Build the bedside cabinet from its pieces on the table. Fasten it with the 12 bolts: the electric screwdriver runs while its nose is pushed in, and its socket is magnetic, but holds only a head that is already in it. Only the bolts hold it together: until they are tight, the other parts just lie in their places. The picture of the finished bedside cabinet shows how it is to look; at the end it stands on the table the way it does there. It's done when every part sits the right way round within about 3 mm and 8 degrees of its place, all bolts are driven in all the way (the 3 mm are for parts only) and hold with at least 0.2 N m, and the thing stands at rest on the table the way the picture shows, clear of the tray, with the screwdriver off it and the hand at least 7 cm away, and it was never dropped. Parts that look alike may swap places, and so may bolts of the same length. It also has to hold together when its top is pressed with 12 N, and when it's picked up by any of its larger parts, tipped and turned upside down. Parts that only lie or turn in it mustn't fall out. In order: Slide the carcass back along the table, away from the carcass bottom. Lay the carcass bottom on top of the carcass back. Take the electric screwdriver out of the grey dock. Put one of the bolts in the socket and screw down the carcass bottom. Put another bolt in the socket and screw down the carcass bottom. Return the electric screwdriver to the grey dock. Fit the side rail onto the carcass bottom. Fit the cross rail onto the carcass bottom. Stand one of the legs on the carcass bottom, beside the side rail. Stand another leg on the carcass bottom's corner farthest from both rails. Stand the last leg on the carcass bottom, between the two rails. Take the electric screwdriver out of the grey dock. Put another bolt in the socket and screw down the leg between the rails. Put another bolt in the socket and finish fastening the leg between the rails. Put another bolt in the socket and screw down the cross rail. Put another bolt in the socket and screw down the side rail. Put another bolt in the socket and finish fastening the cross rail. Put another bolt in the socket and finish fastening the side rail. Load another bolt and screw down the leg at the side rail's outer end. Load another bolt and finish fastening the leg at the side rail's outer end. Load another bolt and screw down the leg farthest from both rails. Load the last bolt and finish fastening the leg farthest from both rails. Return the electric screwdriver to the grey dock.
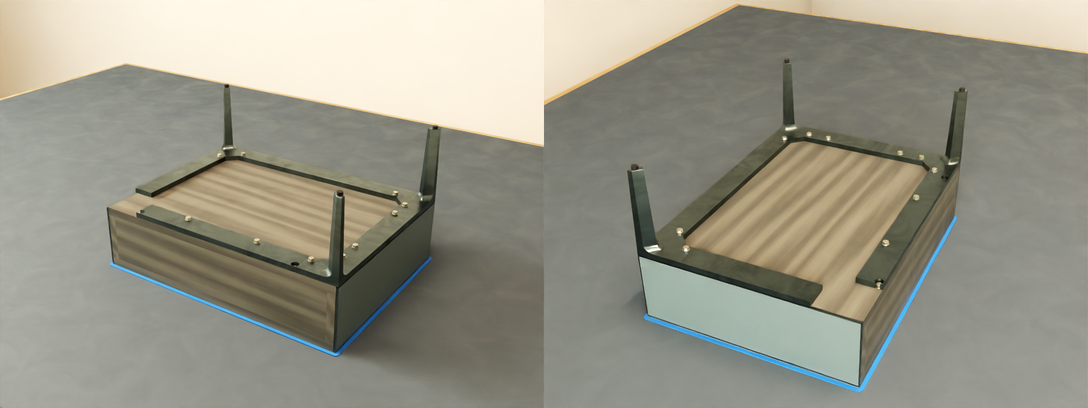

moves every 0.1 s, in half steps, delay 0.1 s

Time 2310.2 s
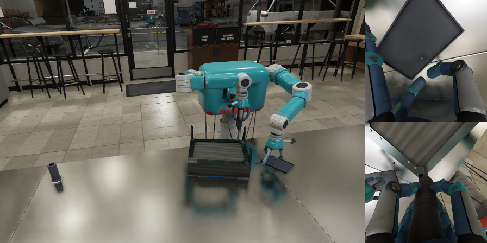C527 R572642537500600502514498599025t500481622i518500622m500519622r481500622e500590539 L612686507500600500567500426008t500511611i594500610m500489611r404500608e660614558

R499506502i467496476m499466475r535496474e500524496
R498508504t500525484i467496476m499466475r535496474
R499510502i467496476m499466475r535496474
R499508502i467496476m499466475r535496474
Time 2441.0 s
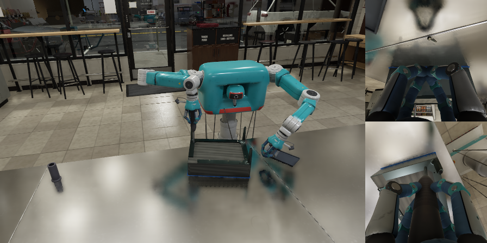C527 R509644538503600499592498539025t500481622i518500622m500520622r481500622e446591575 L603683512451587506552535422003t500509619i506500621m500493621r494500621e675627565

Rm502465475 Lt500548509i568500502m500455508r429500501
Rm502465475 Lt500553503i583500488m500440503r417500488
Rm502465475 Lt500535498i565500482m500457499r437500481
Rm502465475 Lt500521494m500470493r470500484
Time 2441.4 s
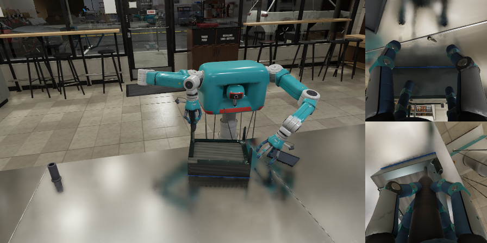C527 R509644538503600499592498539025t500481622i518500622m500520622r481500622e446591575 L603683512451587506552535422097t500558628i572500624m500448629r426500623e675627565

Rm502465475 Lt500512496i514500490m500485495r488500491
Rm502465475 Lt500508497i506500495m500491497r494500495
Rm502465475
Rm502465475 Lt500500499i502500498r497500497
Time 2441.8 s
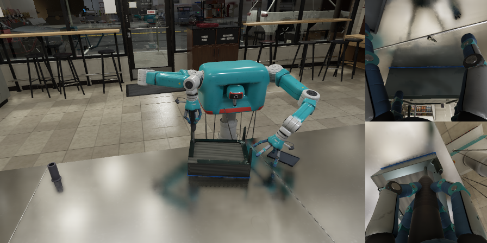C527 R509644538503600499592498539025t500481622i518500622m500520622r481500622e446591575 L603683512451587506552535422126t500574623i595500609m500427623r406500611e675627565

Rm502465475 Lt500499500r498500498
Rm502465475 Lr498500498
Rm502465475 Lr498500498
Rm502465475
Rm502465475
Rm502465475
Rm502465475 Lr498500498
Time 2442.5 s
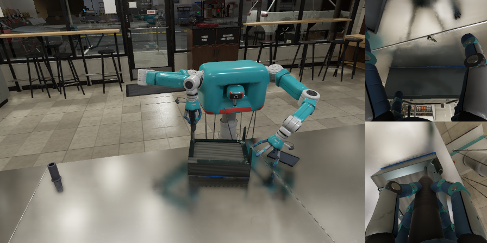C527 R509644538503600499592498539025t500481622i518500622m500520622r481500622e446591575 L603683512451587506552535422126t500573623i596500608m500427623r408500612e675627565

Rm502465475 L498496499t500498501m500503501r496500497
Rm502465475 L498492499t500499500m500501500r498500498
Rm502465475 L498486499499500497500t500495500m500505500r496500496
Rm502465475 L498476499500500491500
Rm502465475 L499468497499498484500t500491500m500508500
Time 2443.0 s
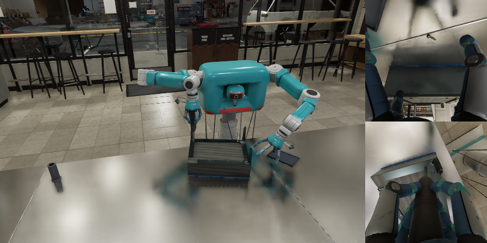C527 R509644538503600499592498539025t500481622i518500622m500520622r481500622e446591575 L603680512453588506553534422123t500569623i596500608m500432624r408500612e674625564

Rm502465475 L503462495499496477500t500489500m500511500
Rm502465475 L507466490499494472500t500490500m500511500
Rm502465475 L509488487499494468500t500493499m500510499
Rm502465475 L507514486497494467500t500495500m500510500
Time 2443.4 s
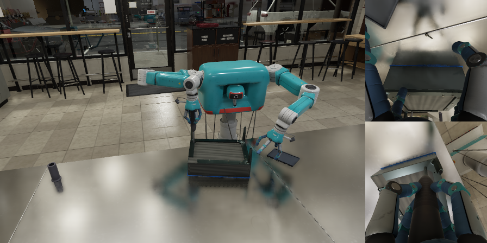C527 R509644538503600499592498539025t500481622i518500622m500520622r481500622e446591575 L605675510472596504562521424100t500557623i596500608m500444624r407500612e669616561

Rm502465475 L503532490496494469500t500495500m500511500
Rm502465475 L501538494497494471500t500494500m500512499
Rm502465475 L500534496497496476500t500493500m500511496
Rm502465475 L499526497499498481500t500492500m500512492
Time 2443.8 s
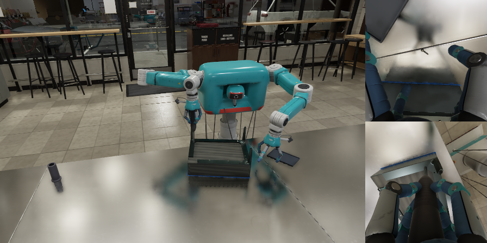C527 R509644538503600499592498539025t500481622i518500622m500520622r481500622e446591575 L606683508493600501568506427080t500550623i596500608m500457622r407500612e659616559

Rm502465475 L499518497500498487500t500492500m500513489
Rm502465475 L498510499499498493500t500493497m500512491
Rm502465475 Lt500492495m500511495
Rm502465475 L500498500499500497500t500490492m500511498
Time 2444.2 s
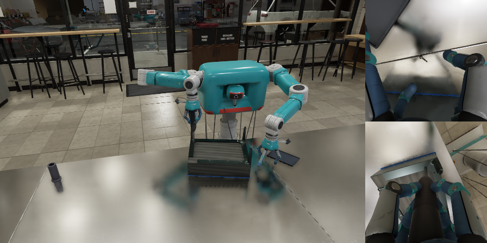C527 R509644538503600499592498539025t500481622i518500622m500520622r481500622e446591575 L606687507499600501569501428055t500540621i596500608m500472612r407500612e655617558

Rm502465475 Lt500488490m500513499
Rm502465475 L497496501500500500500t500489493m500512500
Rm502465475 L500496500t500492496m500512500
Rm502465475 Lt500494499m500505500
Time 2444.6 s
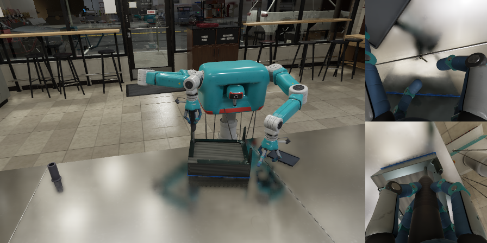C527 R509644538503600499592498539025t500481622i518500622m500520622r481500622e446591575 L606686507500600501569501427029t500527612i596500608m500485612r407500612e655617558

Rm502465475 Lt500495500m500505500
Rm502465475 Lt500495500
Rm502465475 Lt500490500
Rm502465475 Lt500495500m500502499
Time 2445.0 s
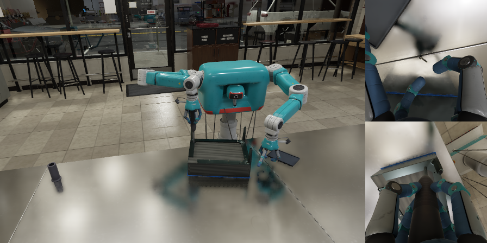C527 R509644538503600499592498539025t500481622i518500622m500520622r481500622e446591575 L606686507500600501569501427019t500521612i596500608m500489612r407500612e655617558

Rm502465475 Lt500497498i498500502m500506496r497500498
Rm502465475 Lt500495496i496500503m500510493r500500499
Rm502465475 Lt500493495i495500504m500512491r503500502
Rm502465475 Li495500504m500508494r505500504
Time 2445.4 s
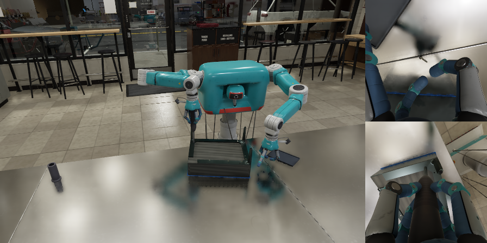C527 R509644538503600499592498539025t500481622i518500622m500520622r481500622e446591575 L606687507500600501569501428002t500513608i593500611m500498606r408500612e655617558

Rm502465475 Lt500496498i495500504m500504497r505500504
Rm502465475 Li495500504m500501500r506500504
Rm502465475 Lt500498500i494500504m500500501r506500504
Rm502465475 Lt500499503i507500494m500490507r491500493
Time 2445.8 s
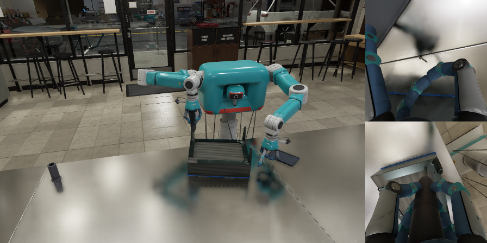C527 R509644538503600499592498539025t500481622i518500622m500520622r481500622e446591575 L606686507500600501569501428000t500511607i587500615m500500605r414500616e655617558

Rm502465475 Li509500493
Rm502465475 Lt500500503i508500494r491500493
Rm502465475 Li504500497r496500497
Rm502465475
